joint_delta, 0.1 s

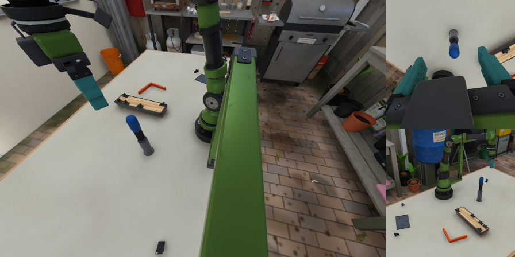R joints 20 11 67 81 -45 112 -48, 289 234 354, 2 5 -100, 85 -52 -1, 92. Camera -3 427 540, 14 -60 -78, -97 -23 0

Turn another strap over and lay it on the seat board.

R323605485366342614443501
